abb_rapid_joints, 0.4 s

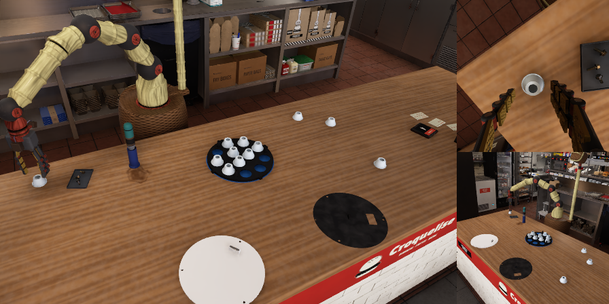R joints 59 32 24 65 0 59 -28, 402 -606 69, 0 0 -100, 50 86 0, 68. Torso joints 75. Base. Camera 1670 -444 988, -69 39 -61, 47 88 3
MoveAbsJ [58.6,32.5,23.6,64.6,-0.2,59.0,-28.3], vmax, fine, tool0;
g_MoveTo 68.4;
Set_torso [75.2];
Set_base [0.0,0.0,0.0];

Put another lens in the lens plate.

MoveAbsJ [58.6,32.9,23.9,64.5,-0.2,58.4,-28.3], vmax, fine, tool0;
